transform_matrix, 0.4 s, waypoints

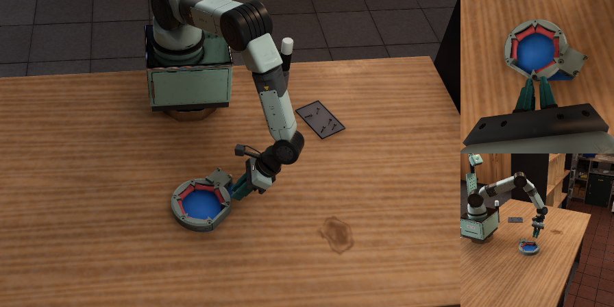R 452 102 76, -4 -54 -84, -100 9 -1, 15. Camera 1486 -98 1429, -65 11 -75, 12 99 4
matrix: -0.077 -0.996 -0.037 0.452 -0.835 0.085 -0.543 0.102 0.545 -0.011 -0.839 0.076; gripper: 0.015

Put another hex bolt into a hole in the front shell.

matrix: -0.486 -0.872 0.066 0.385 -0.810 0.421 -0.408 0.175 0.328 -0.251 -0.910 0.088; gripper: 0.017
